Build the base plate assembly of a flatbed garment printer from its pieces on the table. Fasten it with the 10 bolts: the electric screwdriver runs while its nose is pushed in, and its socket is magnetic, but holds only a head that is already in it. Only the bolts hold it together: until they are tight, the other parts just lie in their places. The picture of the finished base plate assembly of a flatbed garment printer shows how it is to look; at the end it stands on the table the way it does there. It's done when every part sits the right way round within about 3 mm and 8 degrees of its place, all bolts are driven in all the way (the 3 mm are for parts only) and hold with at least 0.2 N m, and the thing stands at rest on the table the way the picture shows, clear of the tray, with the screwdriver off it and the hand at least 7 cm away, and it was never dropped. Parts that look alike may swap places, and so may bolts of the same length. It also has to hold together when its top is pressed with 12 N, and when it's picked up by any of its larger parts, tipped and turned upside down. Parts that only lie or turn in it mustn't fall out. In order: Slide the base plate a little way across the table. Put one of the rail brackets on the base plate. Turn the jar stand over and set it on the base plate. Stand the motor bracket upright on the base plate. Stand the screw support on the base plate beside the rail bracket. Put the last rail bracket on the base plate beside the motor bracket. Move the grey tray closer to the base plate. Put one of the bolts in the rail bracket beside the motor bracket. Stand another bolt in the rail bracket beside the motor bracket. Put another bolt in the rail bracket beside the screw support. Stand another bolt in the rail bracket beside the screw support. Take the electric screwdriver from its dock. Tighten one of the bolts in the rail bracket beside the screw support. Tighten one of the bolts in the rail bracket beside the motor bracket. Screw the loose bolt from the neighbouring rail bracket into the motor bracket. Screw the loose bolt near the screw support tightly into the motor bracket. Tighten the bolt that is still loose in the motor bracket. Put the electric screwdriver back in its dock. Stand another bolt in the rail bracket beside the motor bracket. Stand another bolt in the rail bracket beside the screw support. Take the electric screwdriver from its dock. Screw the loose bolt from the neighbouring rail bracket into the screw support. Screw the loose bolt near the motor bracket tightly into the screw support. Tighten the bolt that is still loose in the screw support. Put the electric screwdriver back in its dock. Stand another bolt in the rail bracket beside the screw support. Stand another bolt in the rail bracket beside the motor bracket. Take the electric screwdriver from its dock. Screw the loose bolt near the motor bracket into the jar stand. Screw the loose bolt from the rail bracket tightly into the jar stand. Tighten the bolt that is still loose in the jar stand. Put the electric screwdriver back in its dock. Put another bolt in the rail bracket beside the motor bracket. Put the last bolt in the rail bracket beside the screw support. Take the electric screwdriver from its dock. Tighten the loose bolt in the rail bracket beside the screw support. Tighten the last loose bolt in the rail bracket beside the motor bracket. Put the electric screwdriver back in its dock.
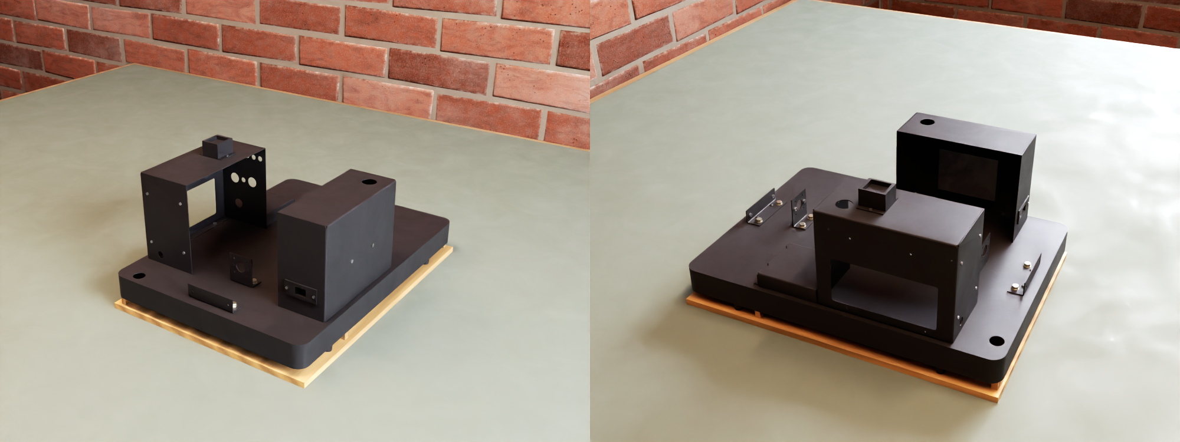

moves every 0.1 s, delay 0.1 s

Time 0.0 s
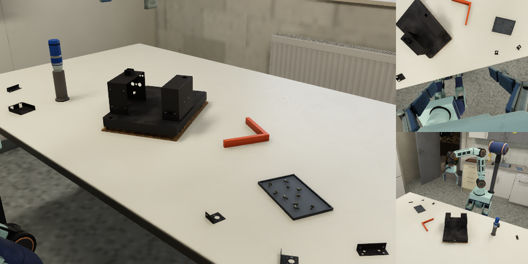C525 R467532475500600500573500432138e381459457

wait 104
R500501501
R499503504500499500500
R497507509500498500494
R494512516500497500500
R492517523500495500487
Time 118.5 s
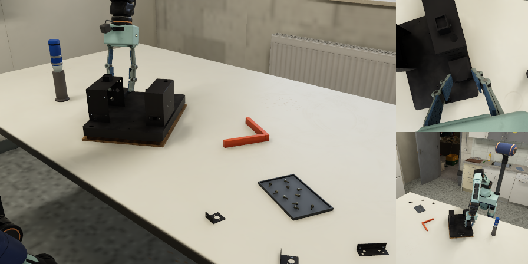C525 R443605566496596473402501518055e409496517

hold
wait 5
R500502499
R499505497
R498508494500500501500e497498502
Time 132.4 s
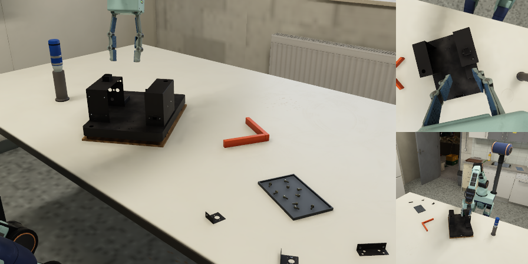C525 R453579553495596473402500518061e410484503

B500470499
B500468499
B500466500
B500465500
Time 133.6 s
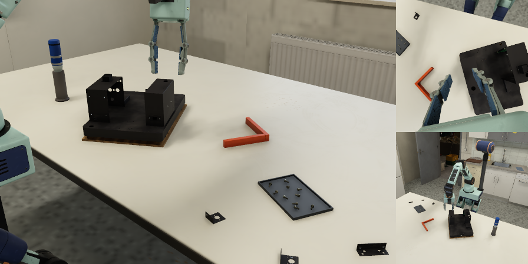C525 R487579522495596473402500519061e445484471

B500464500
B500465500
B500467499
B500469499
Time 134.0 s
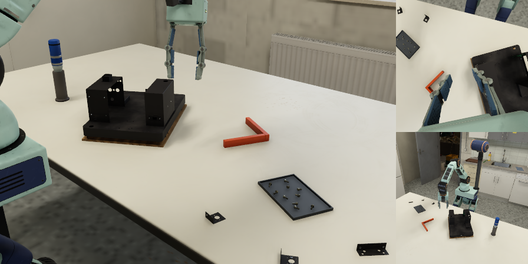C525 R498579511495596473402500519061e456484460

B500472500
B500474500
B500475500
B500478500
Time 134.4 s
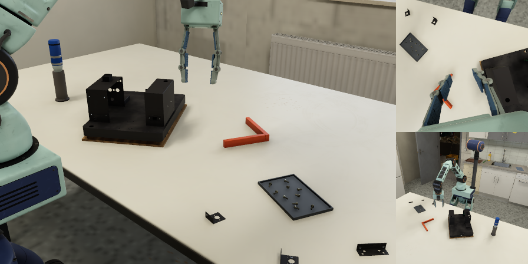C525 R507579503495596473402500519061e465484452

B500482500
B500485500
B500489500
B500492500
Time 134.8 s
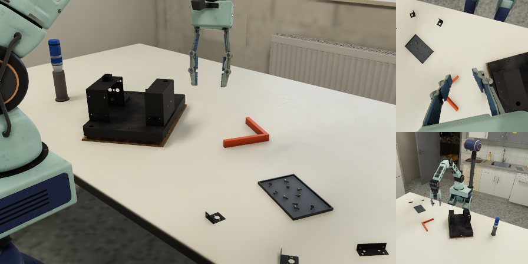C525 R512579498495596473402500519061e470484447

B500495500
hold
hold
hold
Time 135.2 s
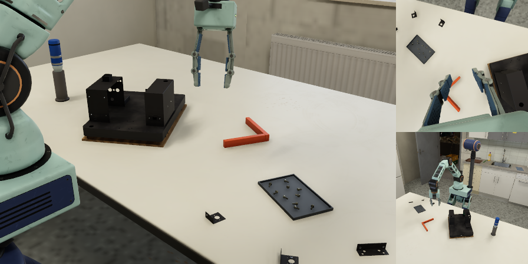C525 R513579497495596473402500519061e471484446

hold
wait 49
R500499500
R500497499
R500495496500501500500
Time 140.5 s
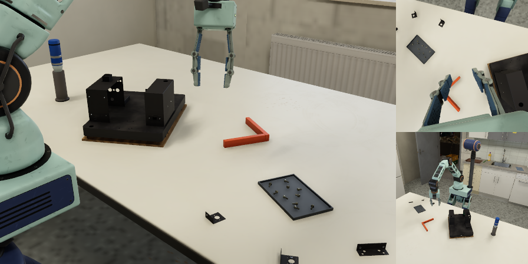C525 R513578497495596473402500519061e470484446

R500496490501503500500
R500499483502505500497
R500503473503508499500
R499508465503510499500
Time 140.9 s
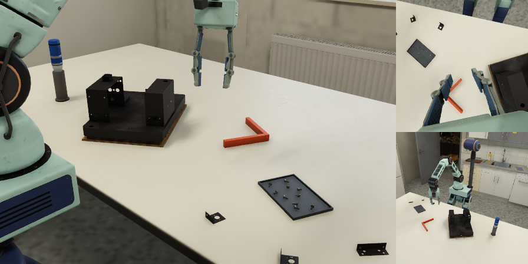C525 R513579488494597477404501528058e468479440

R500513460504512499500
R501518457504513499495
R499519456504513498500
R498519457504512498500
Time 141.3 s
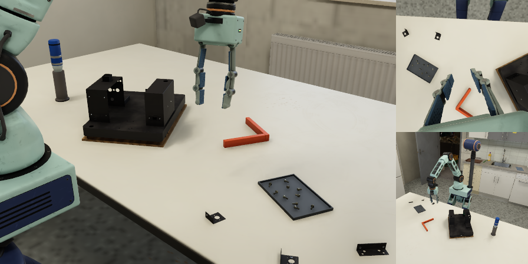C525 R512586469492598484411500546053e464472429

R498518457504512498500
R499518457503513498495
R500517457503513497500
R500517458503512497500e496494480
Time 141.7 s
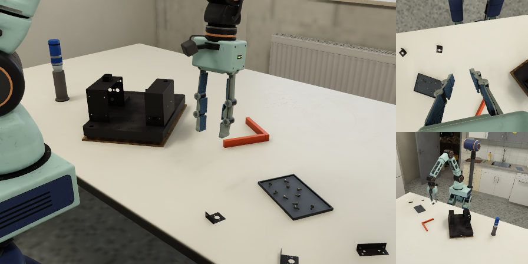C525 R512593452493599491421500561048e461468421

R500519456503512497497
R500520456503513497495
R499520458503513497500
R498518460503512497500
